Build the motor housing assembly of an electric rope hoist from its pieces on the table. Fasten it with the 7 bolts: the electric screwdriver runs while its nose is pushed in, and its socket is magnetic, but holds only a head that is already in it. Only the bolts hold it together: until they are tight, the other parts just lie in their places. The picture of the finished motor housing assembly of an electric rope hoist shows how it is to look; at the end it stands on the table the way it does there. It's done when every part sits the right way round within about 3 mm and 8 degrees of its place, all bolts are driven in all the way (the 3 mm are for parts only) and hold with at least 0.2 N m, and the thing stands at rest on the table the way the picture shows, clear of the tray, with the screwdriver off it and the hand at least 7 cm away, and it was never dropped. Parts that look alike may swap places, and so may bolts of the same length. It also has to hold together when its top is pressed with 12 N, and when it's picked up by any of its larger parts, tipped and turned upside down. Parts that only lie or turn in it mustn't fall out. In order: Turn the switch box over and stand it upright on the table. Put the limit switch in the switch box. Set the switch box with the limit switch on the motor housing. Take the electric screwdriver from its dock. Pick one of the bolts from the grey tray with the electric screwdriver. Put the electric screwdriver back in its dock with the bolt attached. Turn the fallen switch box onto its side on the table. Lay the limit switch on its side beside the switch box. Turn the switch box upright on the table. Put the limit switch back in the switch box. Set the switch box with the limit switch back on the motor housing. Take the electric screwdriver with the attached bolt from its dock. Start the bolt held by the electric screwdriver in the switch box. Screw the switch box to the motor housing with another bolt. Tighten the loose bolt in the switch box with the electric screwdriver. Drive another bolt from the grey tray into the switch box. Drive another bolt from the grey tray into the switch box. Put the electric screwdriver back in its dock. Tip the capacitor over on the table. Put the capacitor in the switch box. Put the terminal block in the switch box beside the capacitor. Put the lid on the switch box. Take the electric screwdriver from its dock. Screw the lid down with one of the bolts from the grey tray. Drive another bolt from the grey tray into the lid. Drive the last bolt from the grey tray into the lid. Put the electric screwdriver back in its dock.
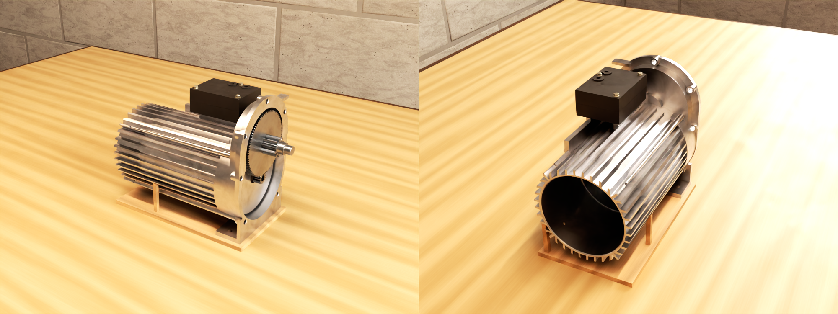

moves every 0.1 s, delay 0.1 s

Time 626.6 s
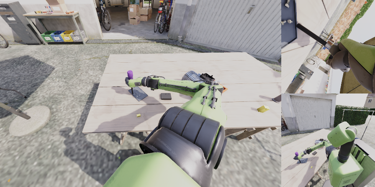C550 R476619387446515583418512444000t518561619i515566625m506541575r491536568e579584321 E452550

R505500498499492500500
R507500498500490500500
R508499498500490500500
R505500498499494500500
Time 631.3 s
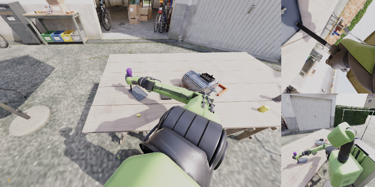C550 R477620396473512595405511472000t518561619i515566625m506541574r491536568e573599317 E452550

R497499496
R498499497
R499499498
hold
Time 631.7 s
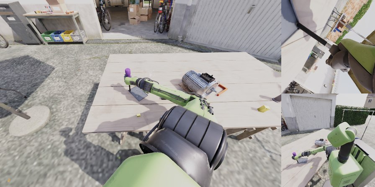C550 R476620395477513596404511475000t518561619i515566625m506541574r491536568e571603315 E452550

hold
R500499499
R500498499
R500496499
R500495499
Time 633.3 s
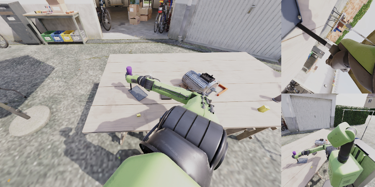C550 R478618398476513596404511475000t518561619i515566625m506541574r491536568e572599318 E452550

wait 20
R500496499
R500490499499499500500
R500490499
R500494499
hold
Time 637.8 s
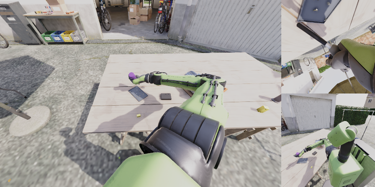C550 R482614395435488575435559453000t518561619i515566625m506541574r491536567e579577325 E452550

R502497492509487493500
R503498491509487493500
R503498491509487494500
R503499491509486494500
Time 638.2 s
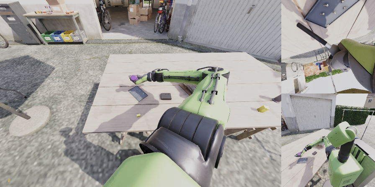C550 R482613391420486559451572451000t518561619i515566625m506541574r491536567e579569328 E452550

R503498490509486494500
R503498489508486495500
R504497489508486495500
R503497488508485495500
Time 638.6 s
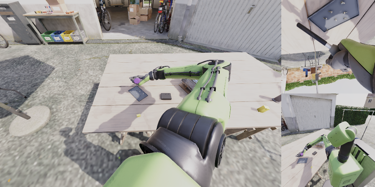C550 R483613386409486538468583454000t518561619i515566625m506541574r491536567e578562330 E452550

R503497488508485496500
R503496487507484496500
R504496487506484496500
R504495487506484497500
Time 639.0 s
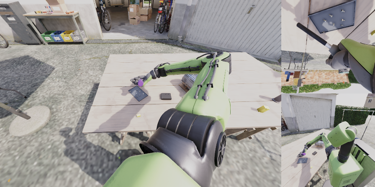C550 R485612380402488514483589459000t518561619i515566625m506541574r491536567e575555333 E452550

R504495487506484498500
R505495487506483498500
R505495486505483499500
R505494486504483499500
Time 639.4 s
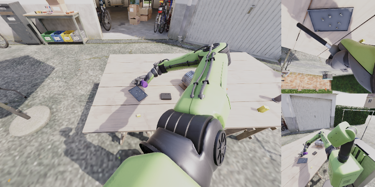C550 R487610373401491489495594465000t518561619i515566625m506541574r491536567e570548336 E452550

R504494485504483499500
R504493486504482500500
R505492486503482500500
R506491487503483501500
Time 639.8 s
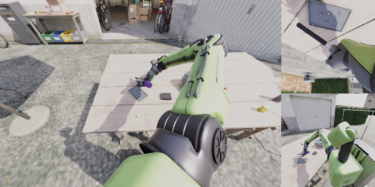C550 R489607366407492463504596471000t518561619i515566625m506541574r491536567e564542339 E452550

R506490486502483501500
R506489486501483501500
R506489487500482502500
R506490488500484502500
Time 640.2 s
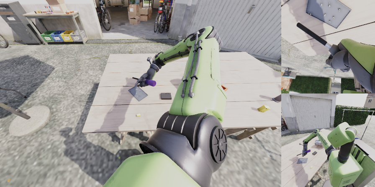C550 R492603359421491440508596475000t518561619i515566625m506541574r491536567e557538342 E452550

R504491491500487502500
R503494494500491501500
R501497497500495500500
hold
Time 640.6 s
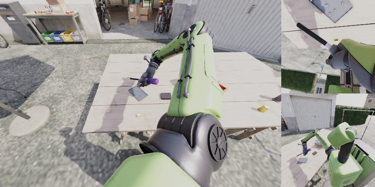C550 R495599354434488425510597476000t518561619i515566625m506541574r491536567e551535344 E452550

hold
hold
hold
R499502500501500499500
R499510500e500508500
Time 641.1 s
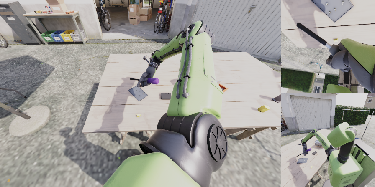C550 R495599354436488425510597476000t518561619i515566625m506541574r491536567e550535344 E452550

R499518500e500518500
R499524501e500525500
R499525501e500527500
R499524501e500526500
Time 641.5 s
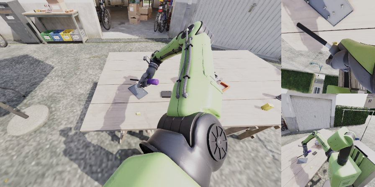C550 R495600354435488425510597476000t518561619i515566625m506541574r491536567e550534344 E452550

R499519501e500522500
R499511501
hold
hold
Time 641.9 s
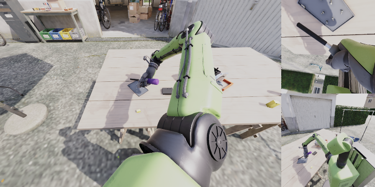C550 R495600354435488425510597476000t518561619i515566625m506541574r491536567e550535344 E452550

hold
hold
hold
R499501500
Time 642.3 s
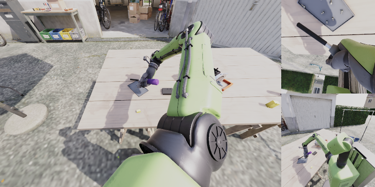C550 R495600354435488424510597476000t518561619i515566625m506541574r491536567e550535344 E452550

R499505500e501507500
R499512500e501515499
R499519501e500521500
R499524501e500525500
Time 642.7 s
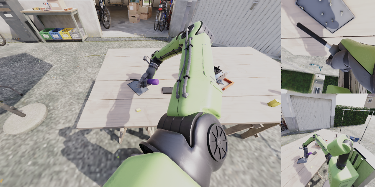C550 R495600354435488425510597476000t518561619i515566625m506541574r491536567e550534344 E452550

R498525501e500527500
R498523501e500526500
R499518501e500522500
R499510501
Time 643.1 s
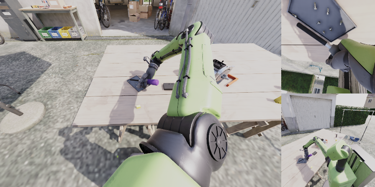C550 R495601354435488425510597476000t518561619i515566625m506541574r491536567e550534344 E452550

hold
hold
hold
hold
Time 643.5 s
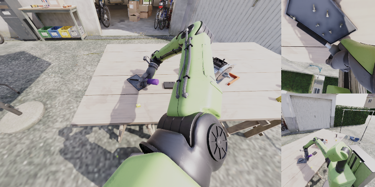C550 R495600354435488424510597477000t519561619i515566625m506541574r491536567e550535344 E452550

hold
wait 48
R498500501501500499500
R497505501503500498500
R496510502504499498500
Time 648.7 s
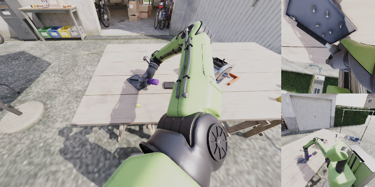C550 R495600354435489424510597477000t519561619i515566625m506541574r491536567e550535344 E452550

R497508502503499498500
hold
hold
hold
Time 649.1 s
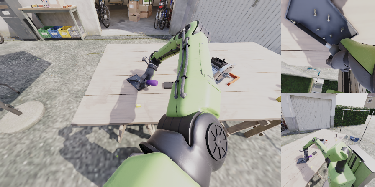C550 R494603354436493424512597481000t519561619i515566625m506541574r491536567e548535345 E452550

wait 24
R499502500501500499500
R500505500
R500504500
hold
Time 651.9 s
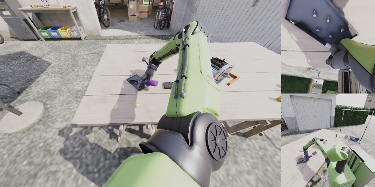C550 R494604354436494424513597481000t519561619i515566625m506541574r491536567e547535345 E452550

hold
hold
hold
R499500500
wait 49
R498500500
R495498499500501499500
R493497498
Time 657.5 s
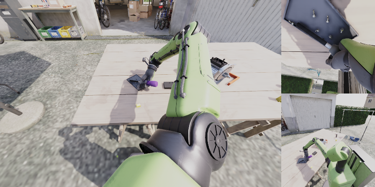C550 R494605354436494424513597481000t519561619i515566625m506541574r491536567e547536345 E452550

R494500500501501499500
R495502502503500498500
R495502503503499498500
R496502503503499498500
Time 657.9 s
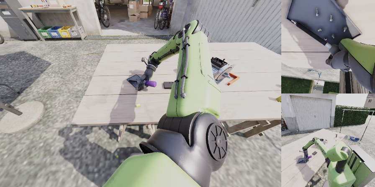C550 R492605354435496424514598483000t519561619i515566625m506541574r491536567e547535345 E452550

R496501503
R497501503502499498500
R497500503503499498500
R496500503502499497500
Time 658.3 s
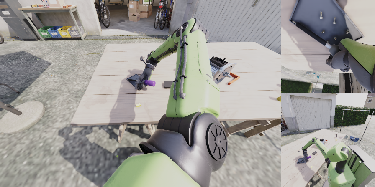C550 R490605355436499423515598486000t519561619i515566625m506541574r491536567e544533345 E452550

R496501502501496493500
R496502502500495492500
R496501501500496495500
R497502501
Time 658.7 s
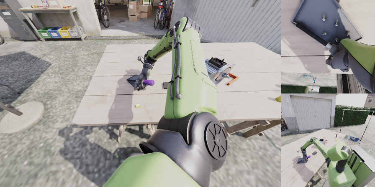C550 R489607356439505421523597488000t519561619i515566625m506541574r490536568e538533347 E452550

R496501501500498498500
R494502501501498498500
R494502501
R494502501501497499500
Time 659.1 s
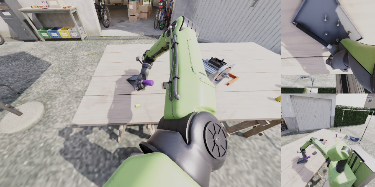C550 R488608356440508420526596490000t519561619i515566625m506541574r490536568e536532347 E452550

R496502501
R497501501501498499500
R497501501501498499500
hold
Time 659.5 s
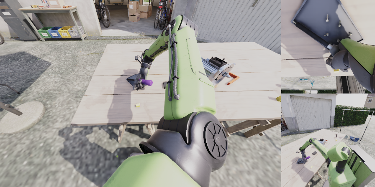C550 R486608357441510420526596492000t519561619i515566625m506541574r490537568e535531347 E452550

R498500501500497499500
R499500500
hold
R501499499499498500500
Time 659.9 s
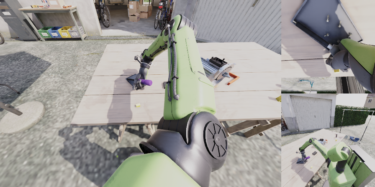C550 R486608357441511420527596493000t519561619i515566625m506541574r490537568e534531347 E452550

R504497499497499500500
R505496498497499501500
R503497498498499501500
hold
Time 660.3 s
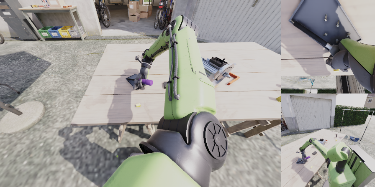C550 R487607357441508420526596491000t519561619i515566625m506541574r490536568e536532347 E452550

hold
R501499500
hold
hold
